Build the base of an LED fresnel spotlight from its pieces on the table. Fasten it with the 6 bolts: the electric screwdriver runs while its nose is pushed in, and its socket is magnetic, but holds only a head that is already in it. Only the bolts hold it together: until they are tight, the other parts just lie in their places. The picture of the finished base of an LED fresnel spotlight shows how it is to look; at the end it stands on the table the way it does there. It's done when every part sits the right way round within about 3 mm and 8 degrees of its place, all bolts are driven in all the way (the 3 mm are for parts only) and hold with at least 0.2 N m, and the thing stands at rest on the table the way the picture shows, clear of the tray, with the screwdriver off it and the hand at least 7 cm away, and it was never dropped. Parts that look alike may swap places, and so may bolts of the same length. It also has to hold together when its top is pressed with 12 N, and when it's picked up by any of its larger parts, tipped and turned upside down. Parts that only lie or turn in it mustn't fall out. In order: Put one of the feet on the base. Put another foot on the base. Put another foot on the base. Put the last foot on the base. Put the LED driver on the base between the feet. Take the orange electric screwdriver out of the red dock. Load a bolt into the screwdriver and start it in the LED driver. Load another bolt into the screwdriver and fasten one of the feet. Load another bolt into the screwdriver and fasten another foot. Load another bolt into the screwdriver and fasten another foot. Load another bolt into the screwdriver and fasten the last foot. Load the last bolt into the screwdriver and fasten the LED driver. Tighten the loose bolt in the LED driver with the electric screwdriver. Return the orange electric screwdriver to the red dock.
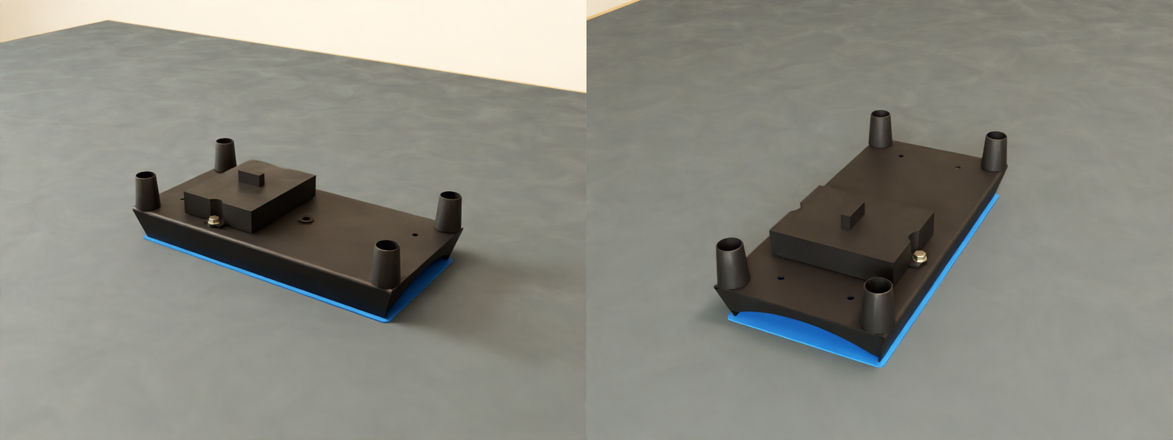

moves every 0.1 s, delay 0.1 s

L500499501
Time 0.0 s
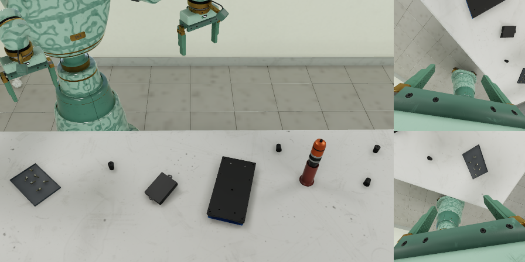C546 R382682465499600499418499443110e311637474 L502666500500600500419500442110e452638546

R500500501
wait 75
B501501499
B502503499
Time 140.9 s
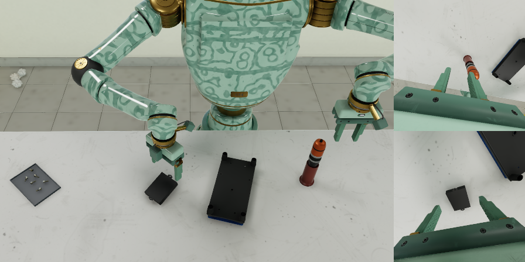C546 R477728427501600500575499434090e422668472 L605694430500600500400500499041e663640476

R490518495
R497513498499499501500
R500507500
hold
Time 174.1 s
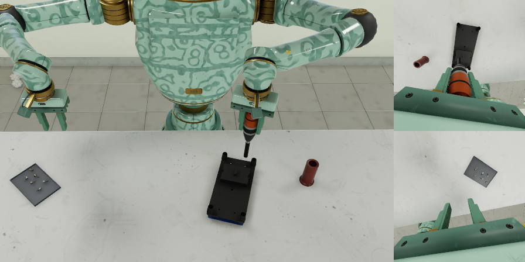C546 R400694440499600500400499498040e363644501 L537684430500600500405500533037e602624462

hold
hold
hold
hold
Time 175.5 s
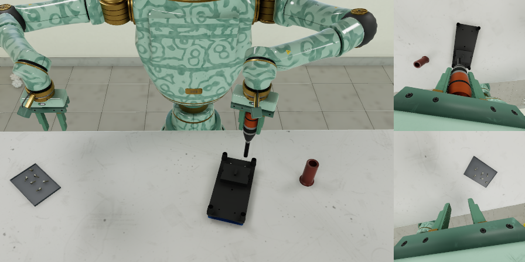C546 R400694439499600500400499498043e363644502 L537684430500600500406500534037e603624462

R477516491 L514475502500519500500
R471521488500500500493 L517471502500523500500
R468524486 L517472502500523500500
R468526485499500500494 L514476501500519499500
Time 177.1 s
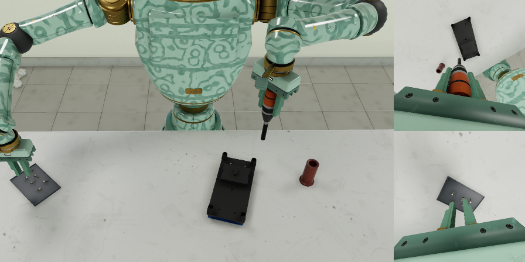C546 R370730426499600500400499498014e367655495 L548666431500600500433500574037e610620469

hold
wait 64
R499501501500501500500
R497505503500502500500
R493511505500504500500
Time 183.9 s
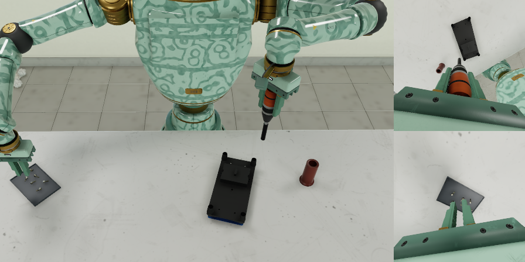C546 R370730426499600500400499499014e367655495 L548666431500600500433500574037e610620469

R488517507500506501500
R486520508500508501500
R486520508500508500500
R488518508500506500500
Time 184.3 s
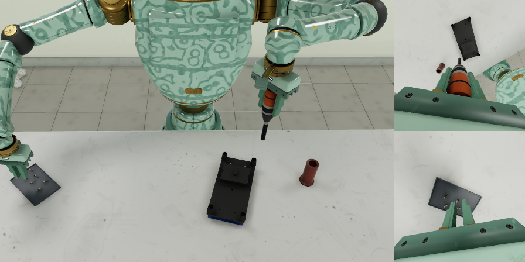C546 R365738429499600500400499509014e367657496 L548666431500600500433500574037e610620469

R492513506500504500500
R495507503500503500500
hold
R500500501
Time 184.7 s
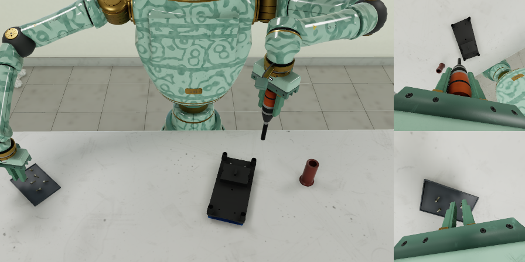C546 R361743431499600501401499515014e367659496 L548666431500600500433500574037e610620469

hold
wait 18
R500503503
R501510507
R501513508
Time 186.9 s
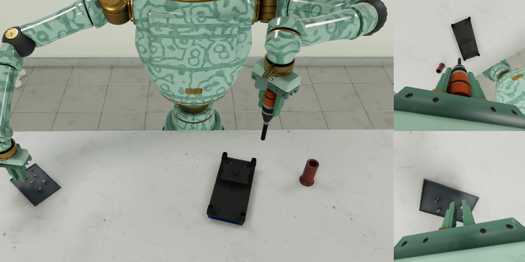C546 R361744431499600501401499515014e367659497 L548666431500600500433500574037e610620469

R500513506
R500511503
R500509501
R500506500
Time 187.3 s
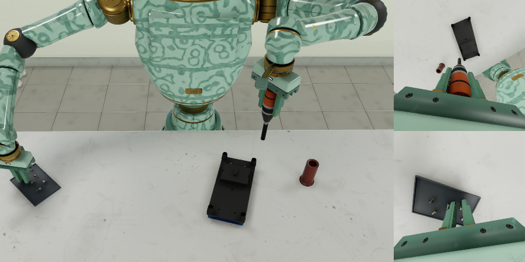C546 R362750434499600501401499514014e367661497 L548666431500600500433500574037e610620469

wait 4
R500500501
hold
R500501501
R500502501
hold
hold
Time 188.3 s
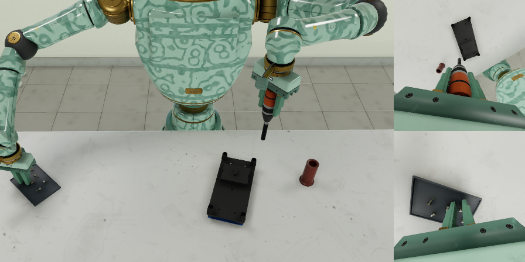C546 R362751433499600500401499515014e368662497 L548666431500600500433500574037e610620469

hold
hold
hold
R500502501500500500486
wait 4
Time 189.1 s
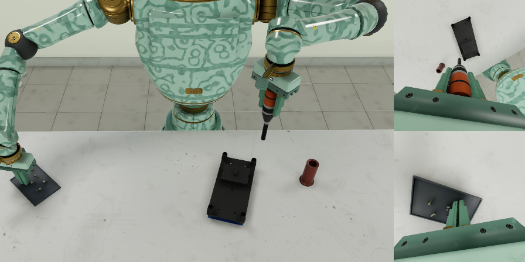C546 R362751433499600500401499515003e368662497 L548666431500600500433500574037e610620469

hold
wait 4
R499499501 L496499500
R500491501 L487499500
R504480500500501500500 L478500501
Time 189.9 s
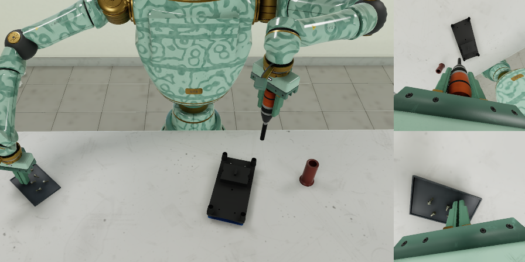C546 R362751434499600500401499515003e368661497 L546667431499600500433500574037e609620468

R512469500500504499500 L471501502
R523467500501508497500 L471503502
R536476500502513496500 L480505501
R546484499502516495500e500494496 L489505500
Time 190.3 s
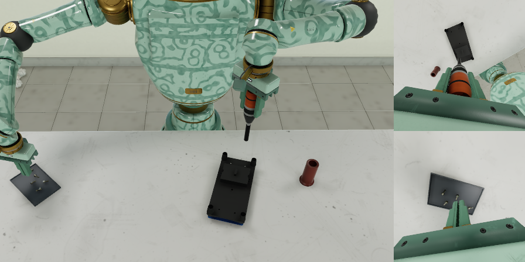C546 R369738433501600500403501523003e365656500 L535668432500600500433500574037e601618463

R551490498502518495500 L496502500
R552492499503518494500
R552491500503518494500 L500499501
R551490499503518495500
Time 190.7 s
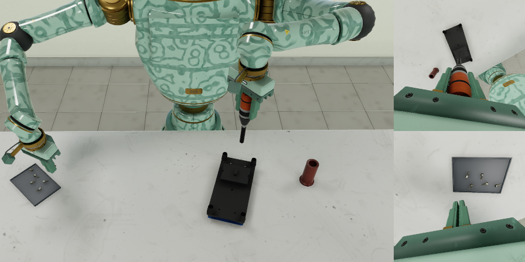C546 R391734433509600503413506549003e366655497 L533669431500600500433500574037e599619461

R553490498503518494500
R553491498504517493500
R552491499505516493500
R552491499505515492500
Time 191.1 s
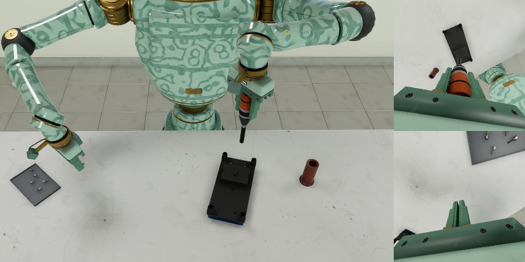C546 R414730432518598504430510571003e369657492 L533670431500600500433500574037e599619461

R552490499505514491500
R551490500505513490500
R550490499506511489500e511503483
R551489499506510488500
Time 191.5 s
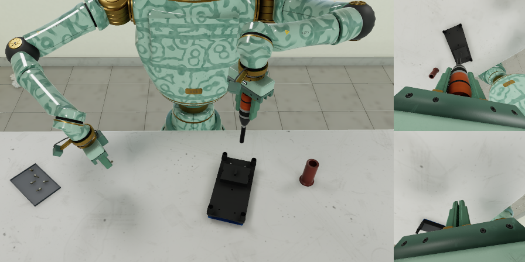C546 R437726431533594507448512584003e373660484 L533670431500600500433500574037e599619461

R552489499506510487500
R554490500507509485500
R554490500507507484500
R553490499507506483500
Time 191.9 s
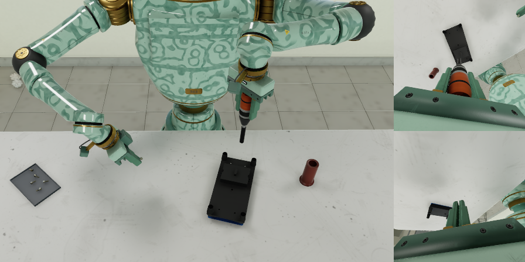C546 R461722431552585511463511592003e380663476 L533669431500600500433500574037e599619461

R552489498507506482500
R552487497507505481500
R552486497507504480500
R553486498507503480500
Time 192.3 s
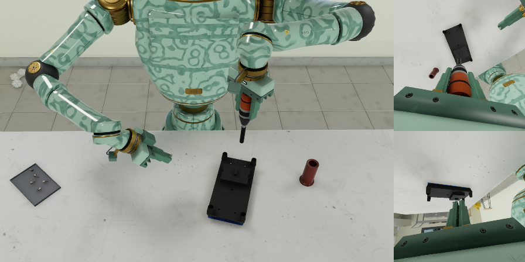C546 R481717430571569515471509595003e388670470 L533669431500600500433500574037e599619461

R552487498506503480500
R552487498507503479500
R552487498507502479500
R550488499506502481500
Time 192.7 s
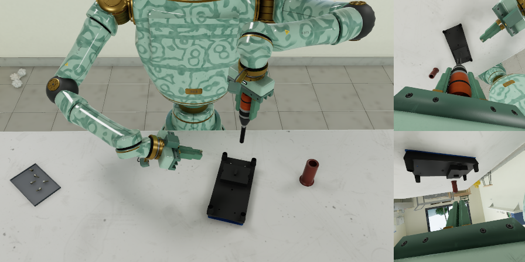C546 R507711429590539519478504597003e401681467 L533669431500600500433500574037e599619461

R546491500505502485500
R542495502504502489500
R537499505502501493500
R530502505501501497500
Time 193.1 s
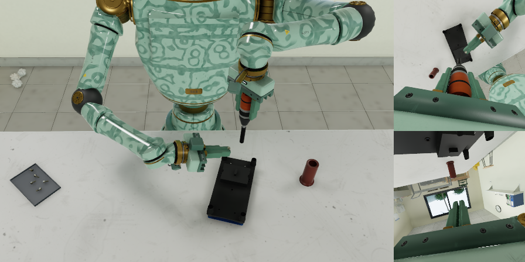C546 R528707430596518520480501598003e418691466 L533670431500600500433500574037e599619461

R521503504500501499500
R512503503
R505501502
hold
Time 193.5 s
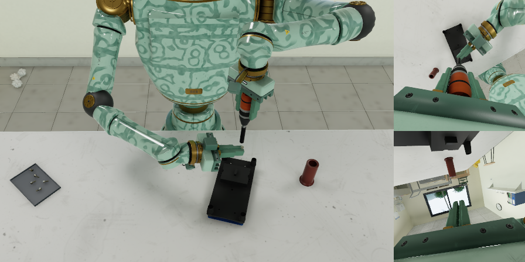C546 R536708431597516519480501598003e426694466 L533670431500600500433500574037e599619461

hold
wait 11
L501501501
L502506503
L503509503
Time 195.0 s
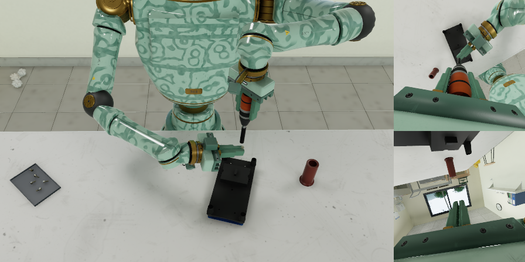C546 R536708431597516519481501598003e426694466 L533670432500600500433500574037e599619461

L503509503
L502507502
L500505501
L500503501
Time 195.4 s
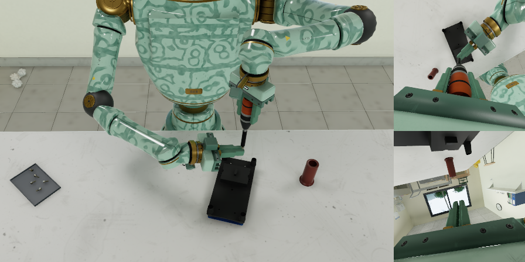C546 R536708431597516519481501598003e426694466 L534675432500600500433500574037e601622461

L500502501
L500501500
L500500500
hold
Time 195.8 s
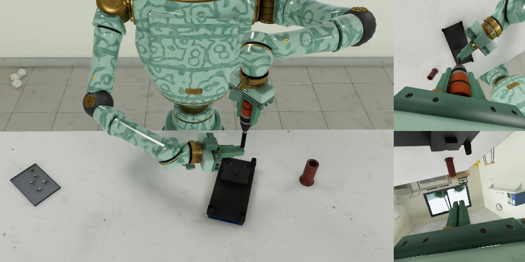C546 R536709431597516519481501598003e426694466 L534676432500600500433500574037e601623461

L500499501
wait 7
L500499501500499500500
L501500500500496500500
L501500500500490500500
L501500501500479500500
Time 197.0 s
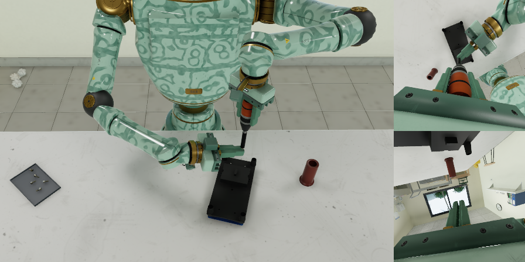C546 R536709431597516519481501598003e426694466 L534676432499600500431500573037e601623461

L501499502500471499500
L500499502500468499500
L498499501500467500500
L498499500500466500500
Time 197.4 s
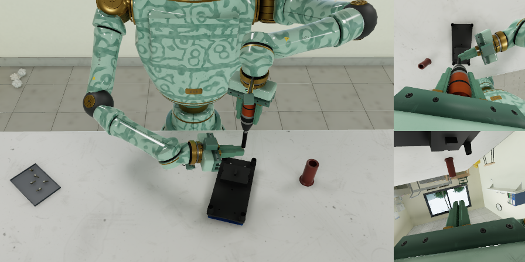C546 R536709431597516519481501598003e426694466 L534676432500600500408500540037e601618462

L498500499500466500500e497492501
L499499499500466500500
L501499500499468500500
L501500501499474501500
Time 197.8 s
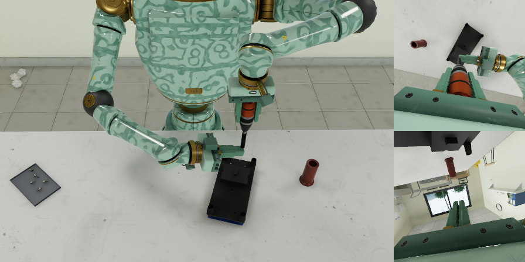C546 R536709431597516519481501598003e426693466 L533676431501600501401501488037e599614463

L501499501499482500500
L500499501499494500500
L499499501499504500500
hold
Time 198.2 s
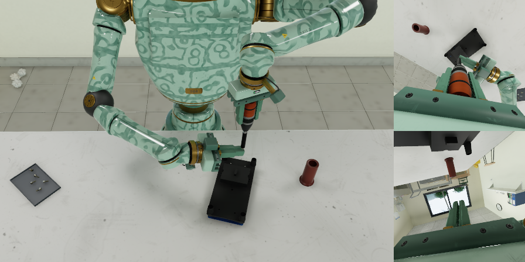C546 R536709431597516519481501598003e426693466 L534676431500600500407500462037e599611464

L500500500
hold
hold
hold
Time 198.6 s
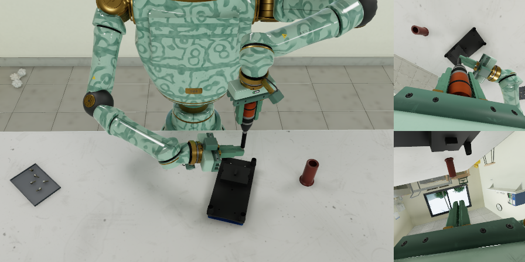C546 R536709431597516519481501598003e426693466 L534676431500600500406500466037e599611464

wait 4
L500499501500501500500
L500499501500505500500
L500499502500510500500
L499500502500519500500
L498500501500528500500
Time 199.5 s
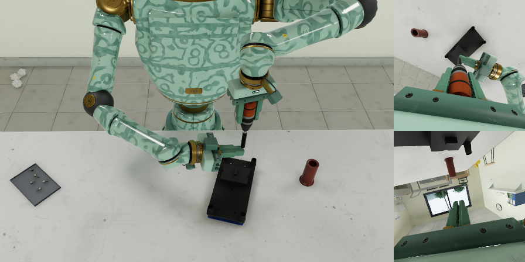C546 R536709431597516519480501598003e426693466 L534676431500600500404500473037e599612464

L499499499500533500500
R500499500500500499500 L500499499500533501500
R500499501 L501499499500533501500
L501499501500534500500
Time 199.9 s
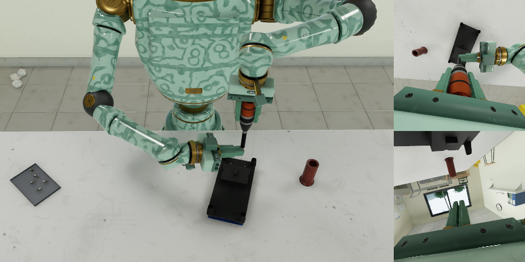C546 R536709431597516519481501598003e426693466 L534676431500600500402500520037e600617462

L501499502499534500500
L500499503499533500500
L500498502500528499500
L499499501500519499500
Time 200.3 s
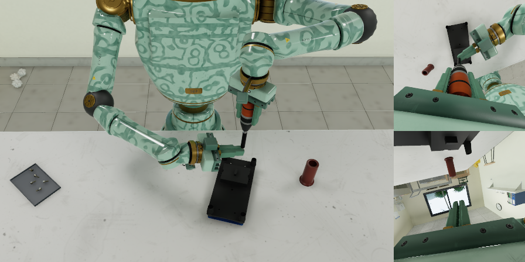C546 R536708431597516519481501598003e426694467 L534676432499600500425500566037e602622462

L499499500500506500500
L500499500500496500500
hold
hold
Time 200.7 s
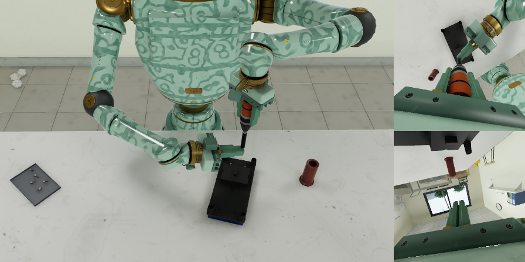C546 R536708431597516519481501598003e426694467 L534676432500600500434500575037e601623461

hold
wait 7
R500500501500500500521
R500500501500500501500
hold
